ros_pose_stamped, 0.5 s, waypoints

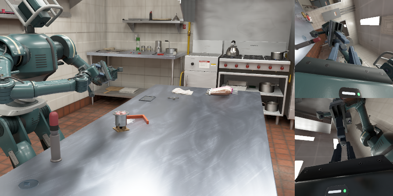R 379 -4 352, -27 95 18, -85 -15 -50, 17. L 380 27 343, 1 -96 27, -49 23 84, 32. Base. Camera 1097 -1270 553, -31 92 -24, 95 32 1
right_pose: {position: {x: 0.3788, y: -0.0043, z: 0.3524}, orientation: {x: -0.593, y: 0.238, z: 0.471, w: 0.609}}
right_gripper: {position: 0.0169}
left_pose: {position: {x: 0.3798, y: 0.0270, z: 0.3432}, orientation: {x: 0.587, y: -0.147, z: 0.203, w: 0.769}}
left_gripper: {position: 0.0318}
base: {forward: 0.0000, left: 0.0000, turn_left: 0.000}

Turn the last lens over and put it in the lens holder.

right_gripper: {position: 0.0125}
left_pose: {position: {x: 0.3793, y: 0.0193, z: 0.3440}, orientation: {x: 0.587, y: -0.147, z: 0.205, w: 0.770}}
left_gripper: {position: 0.0245}
base: {forward: 0.0000, left: 0.0001, turn_left: 0.000}
